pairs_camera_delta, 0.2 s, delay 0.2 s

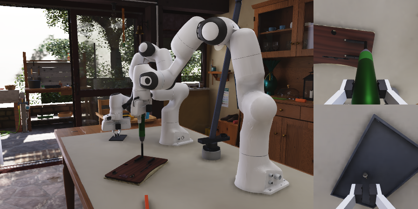R -278 208 1864, 1 99 13, 91 -6 41, 9. L -79 79 1394, -1 99 14, 33 -13 94, 33. Camera 487, -1 -99 -14

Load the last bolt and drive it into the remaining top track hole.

R: position x=+0 y=+1 z=+0 rotation rx=+0.0 ry=-2.5 rz=-0.3 grip=+1 | L: position x=+0 y=-1 z=+0 rotation rx=+0.2 ry=+0.0 rz=+0.1 grip=-33
